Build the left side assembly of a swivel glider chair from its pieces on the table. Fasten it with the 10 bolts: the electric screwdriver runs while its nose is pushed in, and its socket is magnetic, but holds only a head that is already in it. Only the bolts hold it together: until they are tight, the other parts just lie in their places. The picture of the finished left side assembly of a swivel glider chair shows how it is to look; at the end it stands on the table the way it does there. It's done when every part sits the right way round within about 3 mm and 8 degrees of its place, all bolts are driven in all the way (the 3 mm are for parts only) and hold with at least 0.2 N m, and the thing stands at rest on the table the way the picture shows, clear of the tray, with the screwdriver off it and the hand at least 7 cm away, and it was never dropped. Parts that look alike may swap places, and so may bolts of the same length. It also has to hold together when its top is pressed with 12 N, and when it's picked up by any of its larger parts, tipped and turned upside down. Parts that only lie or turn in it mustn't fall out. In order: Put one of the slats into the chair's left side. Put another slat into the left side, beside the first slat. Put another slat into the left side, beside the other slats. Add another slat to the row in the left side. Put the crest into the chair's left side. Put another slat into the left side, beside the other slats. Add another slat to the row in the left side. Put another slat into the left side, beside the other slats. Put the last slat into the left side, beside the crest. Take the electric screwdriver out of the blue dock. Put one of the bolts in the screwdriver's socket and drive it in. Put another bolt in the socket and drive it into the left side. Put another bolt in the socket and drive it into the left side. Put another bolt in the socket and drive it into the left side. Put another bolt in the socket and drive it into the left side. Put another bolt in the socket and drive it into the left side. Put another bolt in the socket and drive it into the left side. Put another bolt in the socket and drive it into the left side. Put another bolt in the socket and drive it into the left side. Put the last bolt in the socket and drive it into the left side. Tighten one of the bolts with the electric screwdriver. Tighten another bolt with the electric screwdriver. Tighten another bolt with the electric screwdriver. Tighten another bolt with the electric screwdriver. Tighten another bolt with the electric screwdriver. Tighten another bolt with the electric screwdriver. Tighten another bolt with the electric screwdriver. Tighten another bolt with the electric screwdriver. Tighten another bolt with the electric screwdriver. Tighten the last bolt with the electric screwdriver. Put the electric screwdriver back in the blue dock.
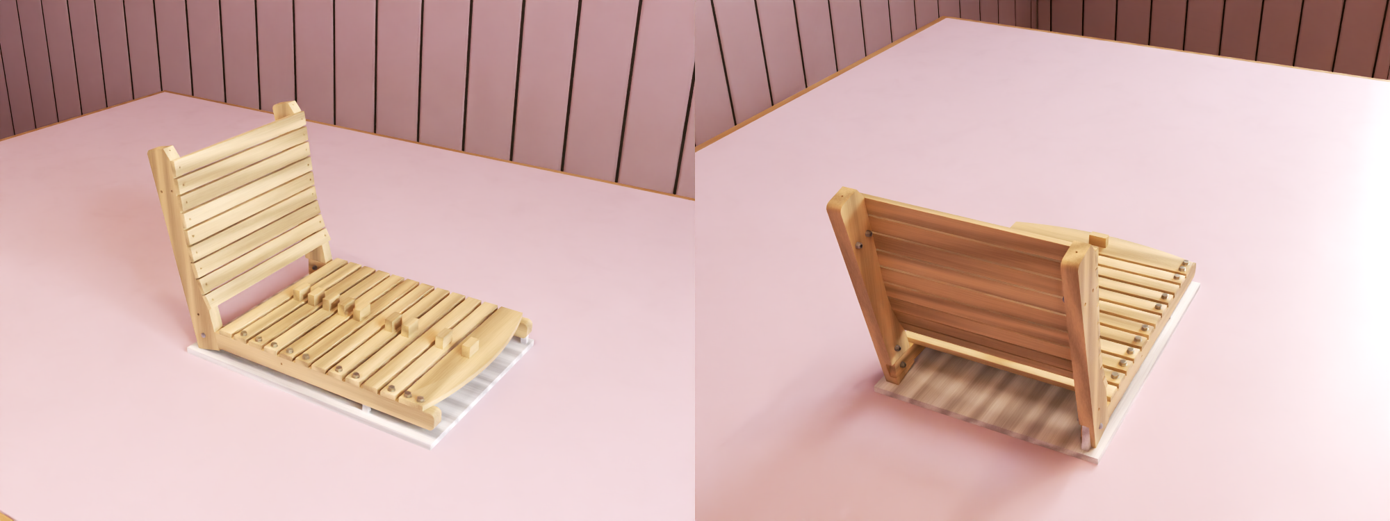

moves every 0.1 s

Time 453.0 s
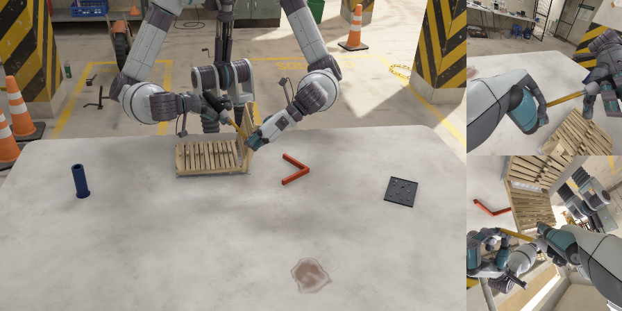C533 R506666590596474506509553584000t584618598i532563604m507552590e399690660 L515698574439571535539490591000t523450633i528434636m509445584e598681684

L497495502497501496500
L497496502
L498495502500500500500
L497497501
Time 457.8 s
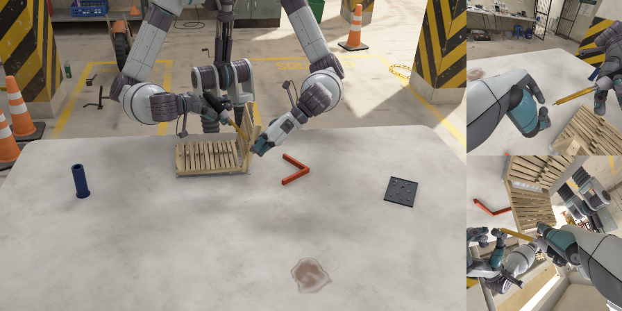C533 R506666590596474506509553584000t584618598i532563604m507552590e399690659 L521701571441574533539490591001t525457633i527426635m508446593e599680683

hold
hold
hold
hold
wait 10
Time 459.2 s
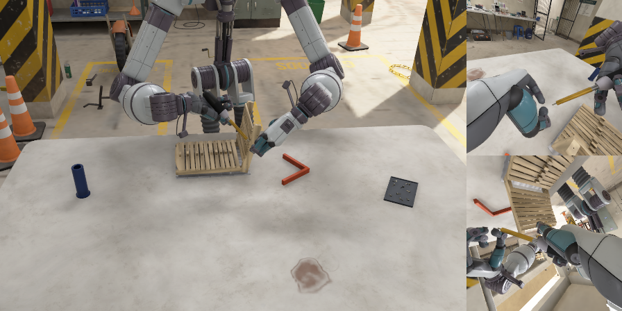C533 R506666590596474506509553584000t584618598i532563604m507552590e399690659 L521701571441574533539490591001t525457633i527426635m508446593e599680683

hold
hold
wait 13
Ri500498496
hold
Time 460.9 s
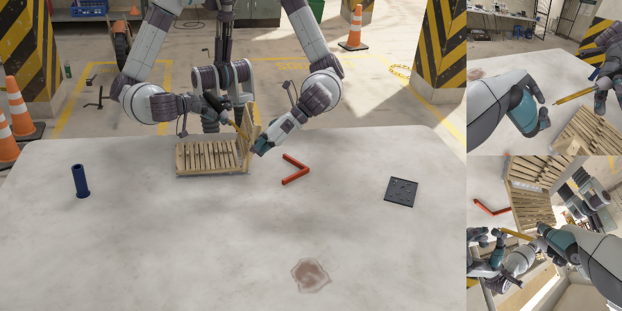C533 R506666590596474506509553584000t584618598i532563603m507552590e399690659 L521701571441574533539490591001t525457633i527426635m508446593e599680683

hold
hold
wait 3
R498498501 L502499499
R496496503 L505498498
